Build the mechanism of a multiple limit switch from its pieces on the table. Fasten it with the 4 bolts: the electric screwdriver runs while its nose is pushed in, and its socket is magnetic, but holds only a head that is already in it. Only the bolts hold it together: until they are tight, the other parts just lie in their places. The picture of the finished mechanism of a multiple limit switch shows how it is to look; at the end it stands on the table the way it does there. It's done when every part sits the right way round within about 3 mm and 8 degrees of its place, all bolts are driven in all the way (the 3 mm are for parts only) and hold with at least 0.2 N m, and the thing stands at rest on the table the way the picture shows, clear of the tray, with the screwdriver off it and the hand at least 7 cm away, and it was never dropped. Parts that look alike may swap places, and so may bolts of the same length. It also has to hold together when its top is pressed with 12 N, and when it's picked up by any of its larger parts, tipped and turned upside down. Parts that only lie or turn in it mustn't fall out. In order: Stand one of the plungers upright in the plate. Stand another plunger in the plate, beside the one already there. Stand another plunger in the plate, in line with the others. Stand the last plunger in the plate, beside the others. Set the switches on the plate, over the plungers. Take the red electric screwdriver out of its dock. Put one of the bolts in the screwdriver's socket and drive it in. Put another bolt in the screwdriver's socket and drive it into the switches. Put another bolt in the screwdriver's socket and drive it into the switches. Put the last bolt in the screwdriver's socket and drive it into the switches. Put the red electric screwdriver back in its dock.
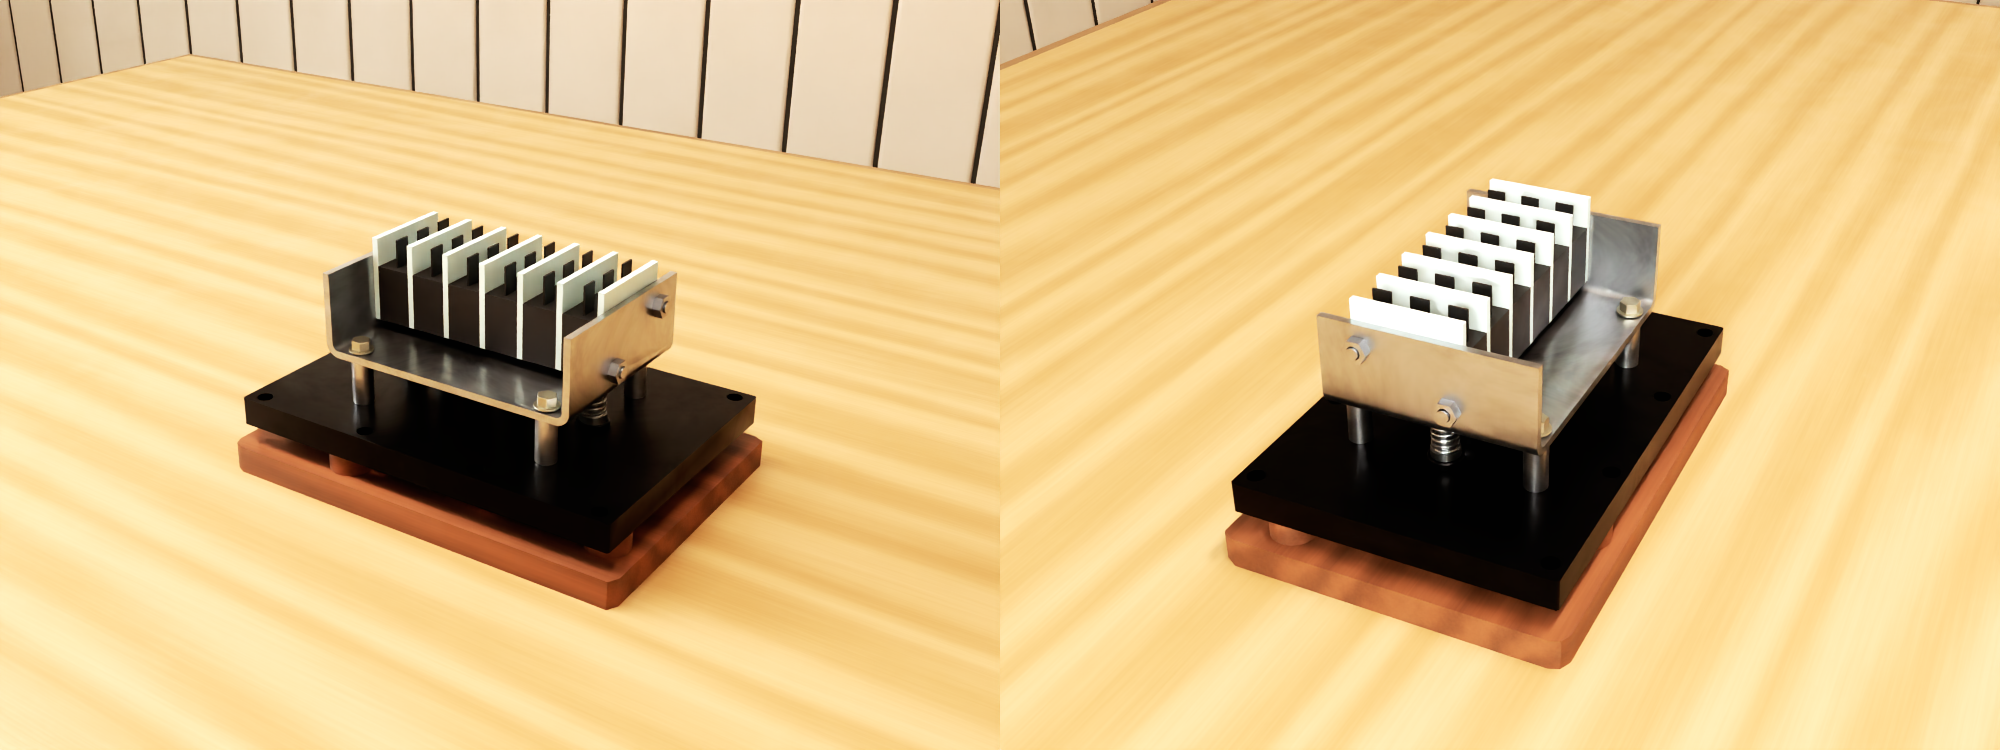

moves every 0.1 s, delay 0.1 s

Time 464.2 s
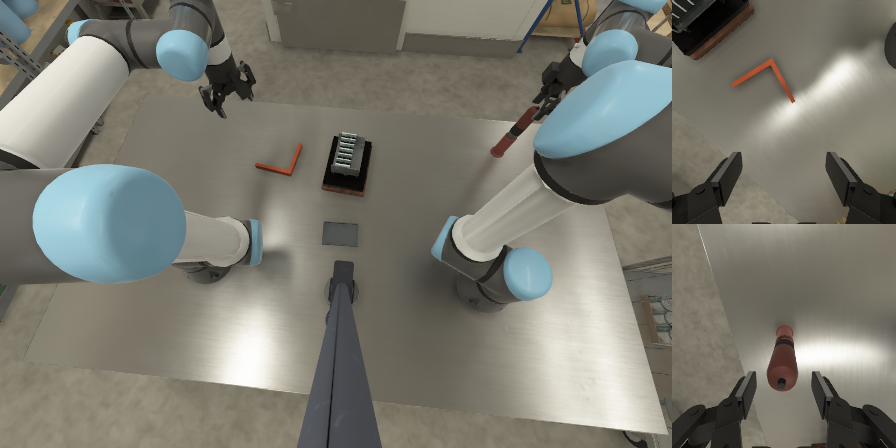C569 R646650401498600501473501404060 L429646395499600499429499429085

R500480501
R500487501
hold
hold
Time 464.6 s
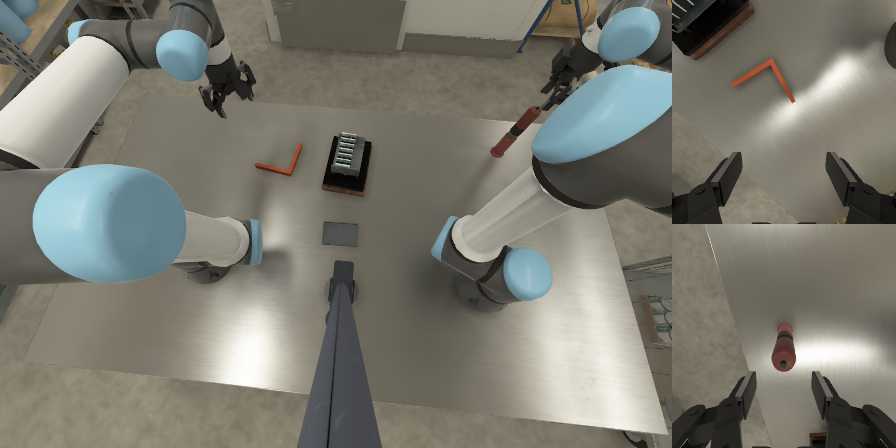C569 R646644402498600501473500404060 L429646395499600499429499429085

R500500500
hold
hold
hold
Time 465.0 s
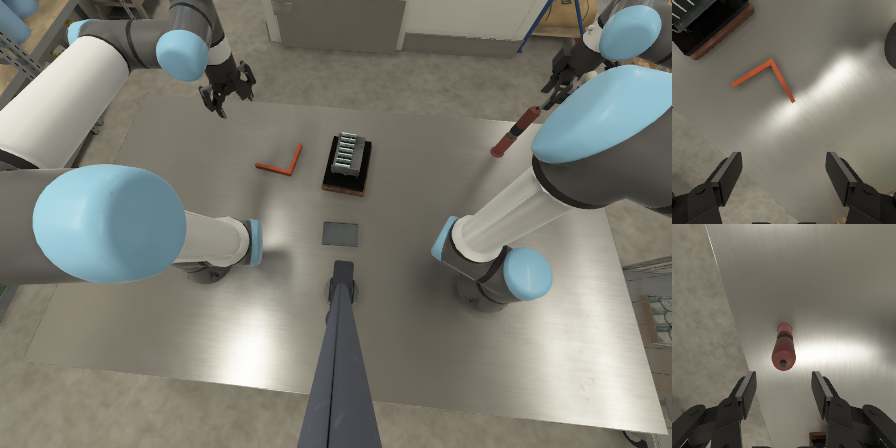C569 R646644402497600501473500404060 L429646395499600499429499429085

hold
hold
hold
hold
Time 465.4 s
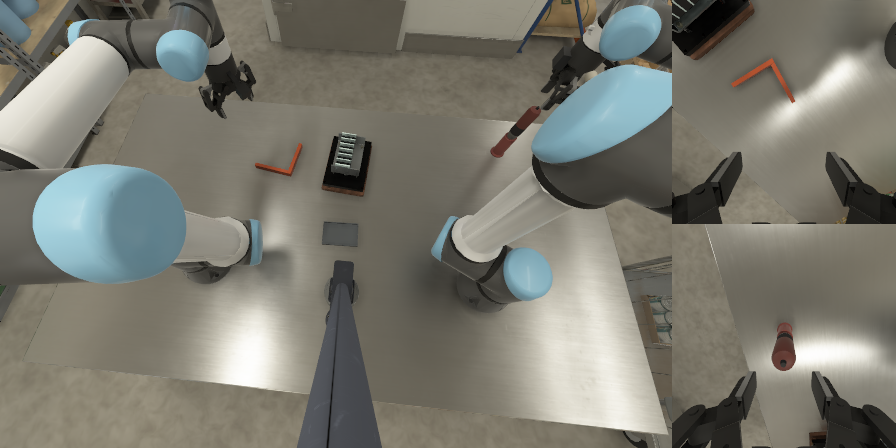C569 R646644402497600501473500404060 L429646395499600499429499429085

hold
hold
hold
hold
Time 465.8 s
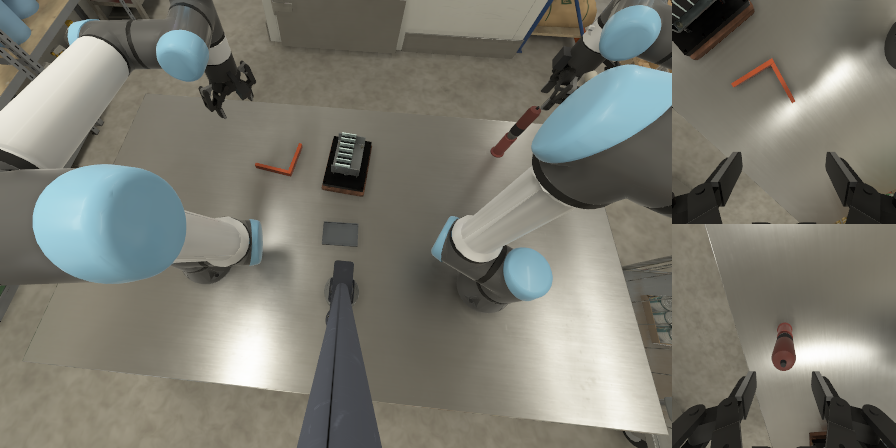C569 R646644402497600501473500404060 L429646395499600499429499429085

done
